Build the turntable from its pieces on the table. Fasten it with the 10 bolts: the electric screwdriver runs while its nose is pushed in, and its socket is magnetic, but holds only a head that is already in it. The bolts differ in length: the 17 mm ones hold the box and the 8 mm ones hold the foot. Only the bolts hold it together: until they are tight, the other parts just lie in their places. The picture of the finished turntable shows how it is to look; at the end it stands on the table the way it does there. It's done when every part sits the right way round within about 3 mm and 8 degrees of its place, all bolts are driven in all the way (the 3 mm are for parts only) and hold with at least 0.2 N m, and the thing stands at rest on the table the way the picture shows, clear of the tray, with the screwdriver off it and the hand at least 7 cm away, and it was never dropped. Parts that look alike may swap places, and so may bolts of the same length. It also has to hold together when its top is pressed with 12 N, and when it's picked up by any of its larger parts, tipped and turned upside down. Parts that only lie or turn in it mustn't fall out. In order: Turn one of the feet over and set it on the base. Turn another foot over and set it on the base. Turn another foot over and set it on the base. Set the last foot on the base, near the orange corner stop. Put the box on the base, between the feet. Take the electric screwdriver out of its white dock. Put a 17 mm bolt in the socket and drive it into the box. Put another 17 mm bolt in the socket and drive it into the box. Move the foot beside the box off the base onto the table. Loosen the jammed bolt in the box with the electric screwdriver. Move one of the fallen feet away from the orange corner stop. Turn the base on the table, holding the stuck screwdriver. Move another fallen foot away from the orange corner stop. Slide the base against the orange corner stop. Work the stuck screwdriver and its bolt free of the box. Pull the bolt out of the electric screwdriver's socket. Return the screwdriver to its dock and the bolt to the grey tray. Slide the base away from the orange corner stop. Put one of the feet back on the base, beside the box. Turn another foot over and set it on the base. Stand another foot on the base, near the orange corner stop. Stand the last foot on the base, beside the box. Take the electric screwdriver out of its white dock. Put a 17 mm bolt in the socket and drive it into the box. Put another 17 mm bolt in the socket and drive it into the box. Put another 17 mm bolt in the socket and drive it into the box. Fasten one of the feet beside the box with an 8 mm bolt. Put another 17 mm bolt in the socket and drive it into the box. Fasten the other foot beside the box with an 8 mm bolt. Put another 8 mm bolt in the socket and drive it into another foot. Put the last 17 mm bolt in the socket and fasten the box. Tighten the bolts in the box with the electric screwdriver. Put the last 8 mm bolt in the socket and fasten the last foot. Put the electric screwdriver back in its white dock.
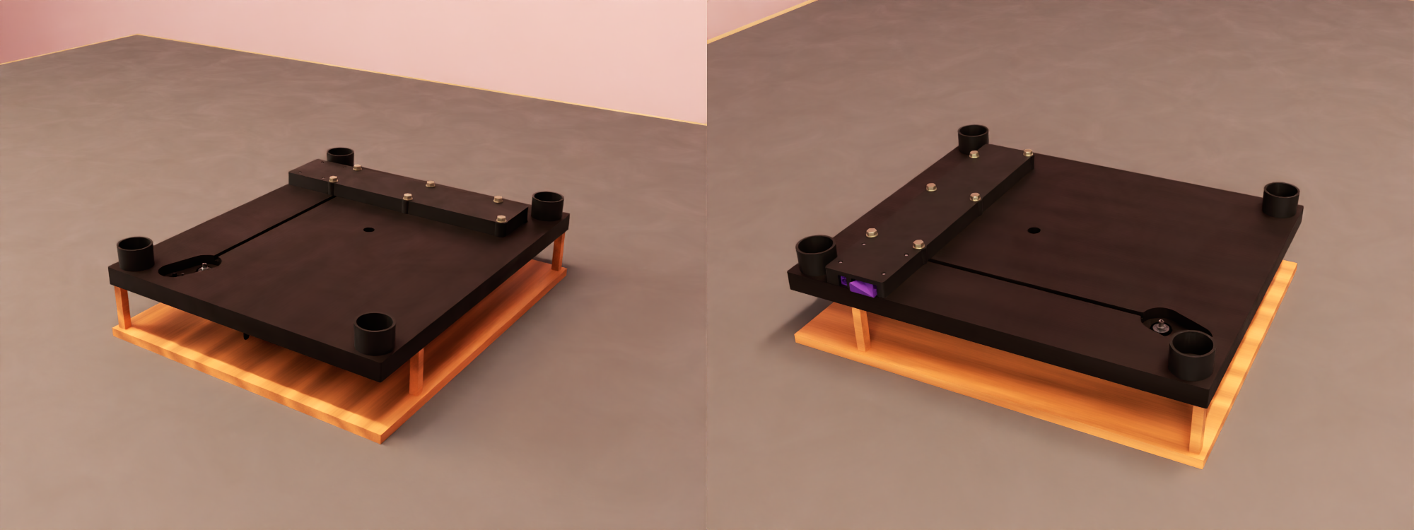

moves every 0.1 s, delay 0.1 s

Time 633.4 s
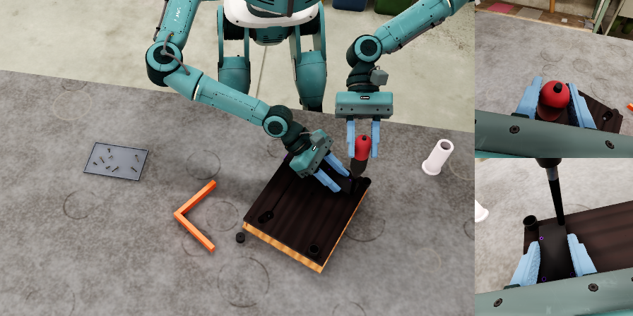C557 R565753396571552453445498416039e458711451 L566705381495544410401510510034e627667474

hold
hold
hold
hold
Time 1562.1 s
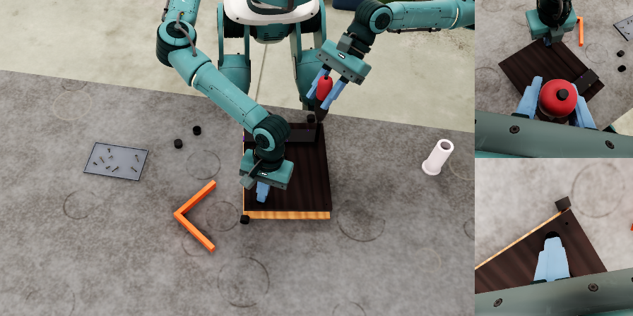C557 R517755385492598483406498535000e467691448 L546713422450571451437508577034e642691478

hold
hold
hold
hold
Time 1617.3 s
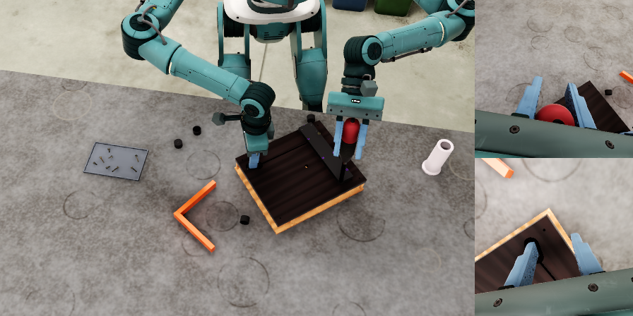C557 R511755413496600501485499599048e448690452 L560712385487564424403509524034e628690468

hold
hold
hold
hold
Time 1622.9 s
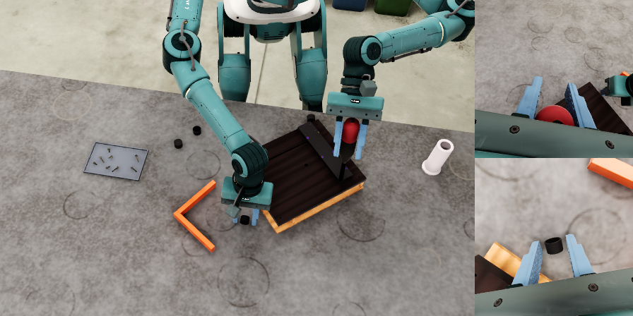C557 R508765376495598483401497516034e470699448 L560712385487564424403509524034e627690468

hold
hold
hold
hold
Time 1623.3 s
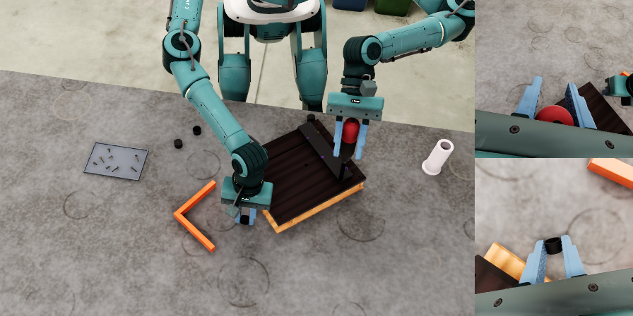C557 R507765376495598483401497516022e470699448 L560712385487564425403509524034e627690468

hold
hold
hold
hold
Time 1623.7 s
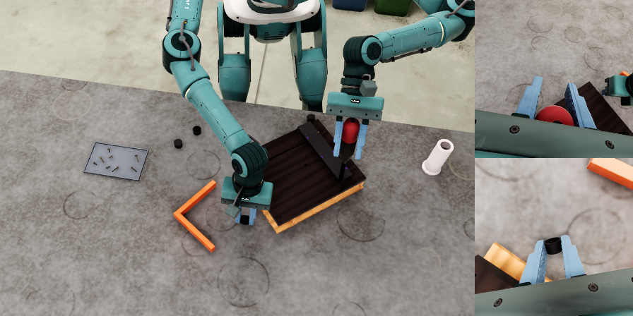C557 R507765376495598483401497516022e470699448 L560712385487564425403509524034e627690468

hold
hold
hold
hold
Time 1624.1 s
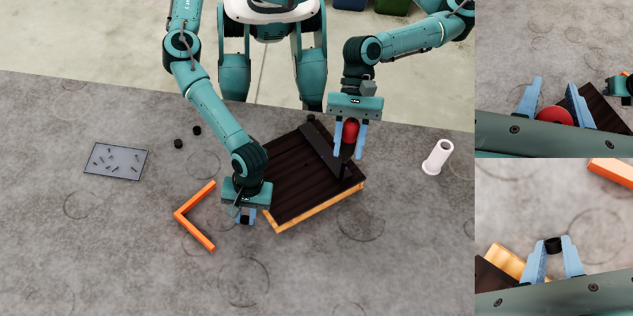C557 R507765376495598483401497516022e470699448 L560712385487564424403509524034e627690468

hold
R500495500
R500484500
R497477503500496500500
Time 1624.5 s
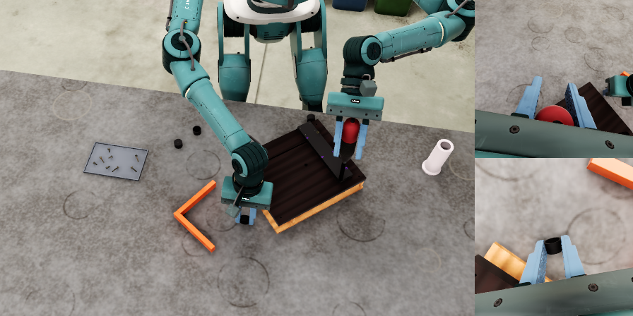C557 R507764376495598483401497516022e469697448 L560712385488564424403509524034e627690468

R492477510500487500500
R486482516500478500500
R483492521501472500500
R482499524501469500500
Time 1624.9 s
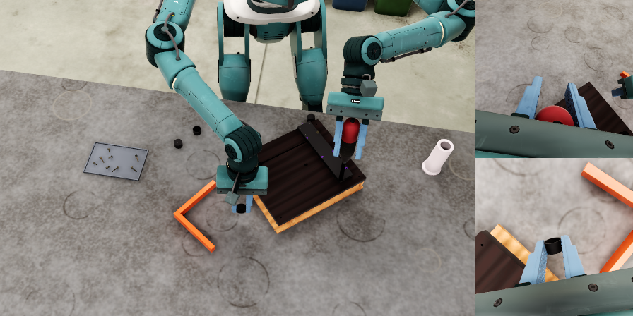C557 R503755381499598482400497492022e454692450 L560712385487564425403509524034e627690468

R482501524500468500500
R482501524500468500500
R482500524501468500500e469497515
R481500524501469500500
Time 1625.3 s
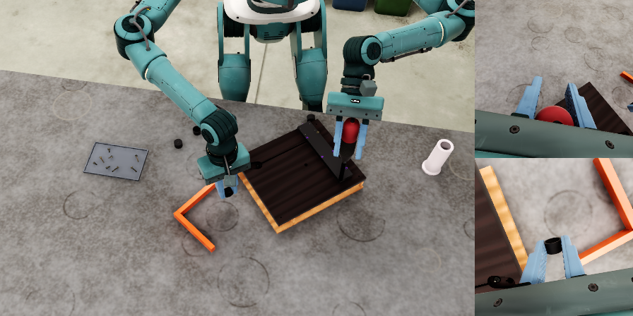C557 R495755392507598483416497446022e439692457 L560712385487564424403509524034e627690468

R481500524501469500500
R481500525501468500500
R481500525501468500500
R480500525501468500500
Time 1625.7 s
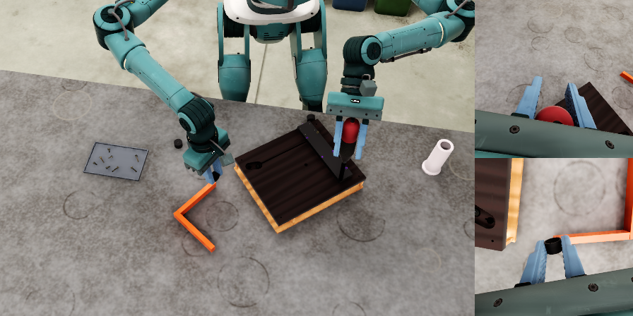C557 R486755403514598489450497413022e427692465 L560712385487564424403509524034e627691468

R481501525500468500500
R482501525500469500500
R481501526501468500500
R480500526501468500500
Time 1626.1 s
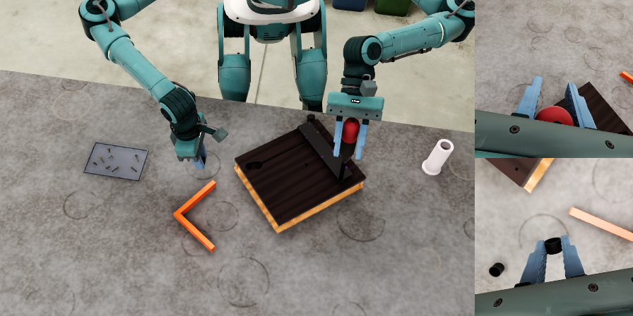C557 R477755415518598497496497400022e419693472 L560712385487564425403509524034e627691468

R480500525500468500500
R479500525500468500500e486496517
R479500526501468500500
R479500525500468500500
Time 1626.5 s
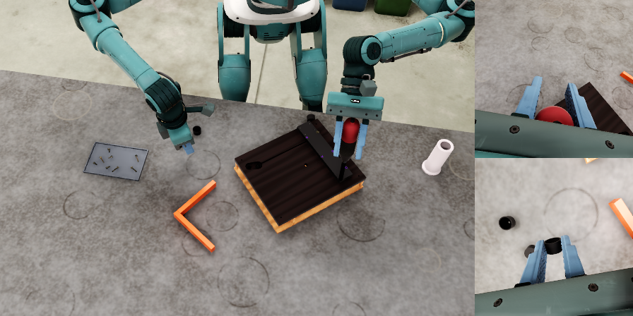C557 R467755426518598506544497410022e413692480 L560712385487565425403509524034e627690468

R479501524500468501500
R480500524500469501500
R480500524501469500500
R479500523501469500500
